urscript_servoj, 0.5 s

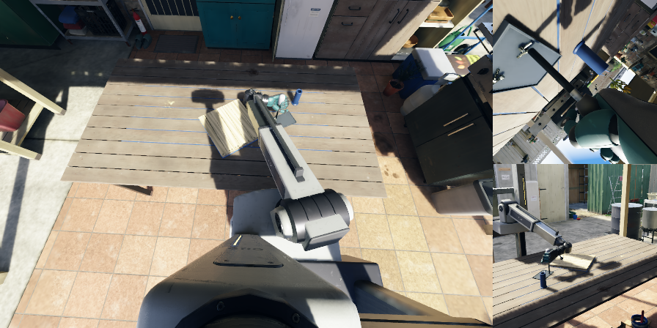R joints -15 69 218 -75 -103 18, 634 -47 129, -63 -78 -5, 77 -61 -18, 0, tips 35 65 102, 18 32 74, 5 29 74, -8 26 68, -19 27 68. Torso joints 690. Base. Camera 10 173 884, 36 1 -93, 3 -100 0
servoj([-0.2697, 1.1973, 0.218, -1.3103, -1.7990, 0.3133])
rq_move(255)
set_thumb([0.035, 0.065, 0.102])
set_index([0.018, 0.032, 0.074])
set_middle([0.005, 0.029, 0.074])
set_ring([-0.008, 0.026, 0.068])
set_little([-0.019, 0.027, 0.068])
set_torso([0.690])
set_base([0.000, 0.000, 0.0000])

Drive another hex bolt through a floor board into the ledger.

servoj([-0.2688, 1.1934, 0.211, -1.3069, -1.7959, 0.3196])
set_thumb([0.034, 0.067, 0.100])
set_index([0.020, 0.032, 0.074])
set_ring([-0.009, 0.028, 0.055])
set_little([-0.018, 0.027, 0.047])
